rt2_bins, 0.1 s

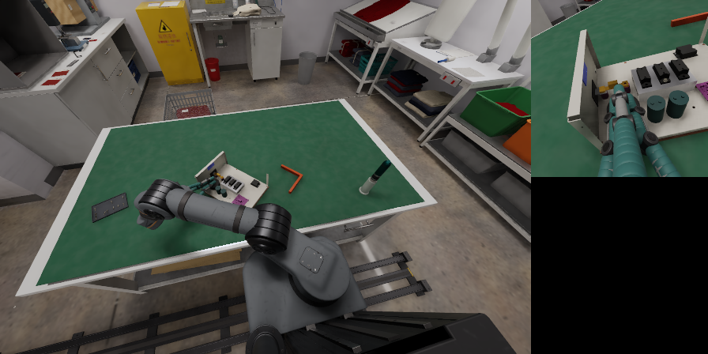R 560 298 68, 66 -67 -34, -50 -73 47, 9. Base. Camera 12 153 770, 58 -13 -80, -22 -98 0

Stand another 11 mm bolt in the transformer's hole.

0 128 128 127 128 128 128 243 128 128 128
